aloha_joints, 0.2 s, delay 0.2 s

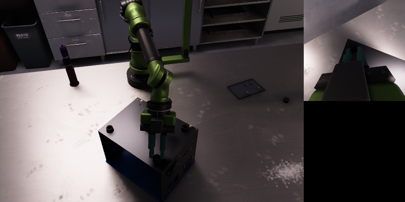R joints 12 35 21 74 -43 54 19, 603 -15 962, 48 -13 -87, -26 -97 0, 20. Camera 1039 -63 1587, -72 7 -69, 13 99 -4
[0.204, 0.607, 0.365, 1.299, -0.755, 0.943, 0.326, 0.22]

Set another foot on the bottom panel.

[0.204, 0.610, 0.363, 1.304, -0.754, 0.933, 0.332, 0.00]
